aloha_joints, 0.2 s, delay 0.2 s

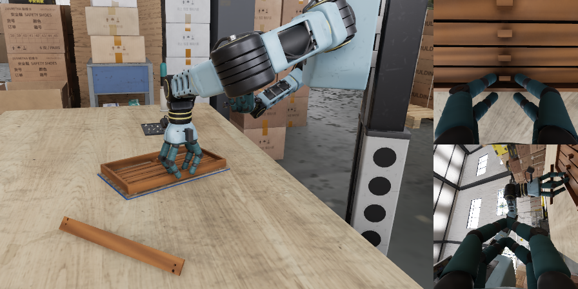R joints 9 55 -57 111 0 50 -130, 327 -34 186, 13 93 34, -16 36 -92, 0, tips 19 -2 130, 19 5 131, -19 4 130, -19 -3 130. L joints 63 61 -87 111 -110 76 -74, 412 248 35, -1 0 -100, -59 -81 1, 28, tips 19 22 131, 19 -23 131, -19 -21 131, -19 21 131. Torso joints 681. Base. Camera 90 1085 411, 24 -91 -32, -96 -26 2
[1.105, 1.070, -1.520, 1.942, -1.913, 1.321, -1.296, 0.25, 0.019, 0.022, 0.131, 0.019, -0.023, 0.131, -0.019, -0.021, 0.131, -0.019, 0.021, 0.131, 0.154, 0.964, -0.986, 1.938, 0.006, 0.873, -2.277, 0.00, 0.019, -0.002, 0.130, 0.019, 0.005, 0.131, -0.019, 0.004, 0.130, -0.019, -0.003, 0.130, 0.681, 0.000, 0.000, 0.000]

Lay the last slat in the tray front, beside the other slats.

[1.155, 1.096, -1.479, 1.988, -1.856, 1.394, -1.296, 0.25, 0.019, 0.023, 0.131, 0.019, -0.022, 0.131, -0.019, -0.022, 0.131, -0.019, 0.022, 0.131, 0.154, 0.964, -0.986, 1.938, 0.007, 0.873, -2.276, 0.00, 0.019, 0.011, 0.122, 0.019, -0.017, 0.118, -0.019, -0.016, 0.118, -0.019, 0.017, 0.117, 0.681, 0.000, 0.000, 0.000]
